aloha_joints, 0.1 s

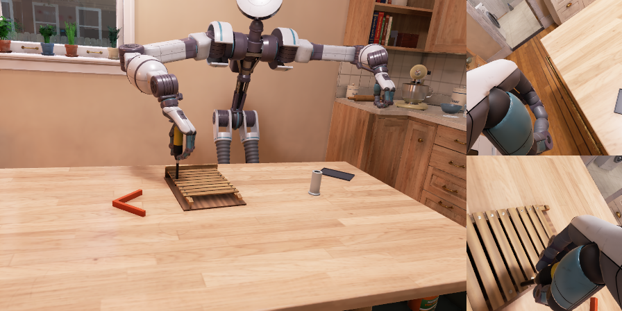R joints 85 67 -73 86 87 -55 -27, 741 -496 139, -6 -19 -98, 76 63 -17, 20, tips 21 39 152, 33 80 154, 9 81 154. L joints 90 91 -70 121 69 -57 36, 598 481 305, 0 0 -100, -100 0 0, 0, tips 24 -50 133, 28 -64 135, 9 -54 88. Torso joints 488. Base. Camera 2050 -702 539, -91 30 -29, 29 96 8
[1.575, 1.595, -1.220, 2.112, 1.202, -0.994, 0.630, 0.00, 0.024, -0.050, 0.133, 0.028, -0.064, 0.135, 0.009, -0.054, 0.088, 1.486, 1.177, -1.268, 1.497, 1.520, -0.953, -0.473, 0.17, 0.021, 0.039, 0.152, 0.033, 0.080, 0.154, 0.009, 0.081, 0.154, 0.488, 0.000, 0.000, 0.000]

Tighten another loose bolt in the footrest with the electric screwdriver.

[1.575, 1.596, -1.220, 2.112, 1.201, -0.993, 0.631, 0.00, 0.024, -0.051, 0.133, 0.028, -0.064, 0.134, 0.009, -0.054, 0.088, 1.485, 1.177, -1.268, 1.497, 1.522, -0.953, -0.474, 0.05, 0.023, 0.062, 0.145, 0.032, 0.071, 0.151, 0.009, 0.068, 0.149, 0.488, 0.000, 0.000, 0.000]
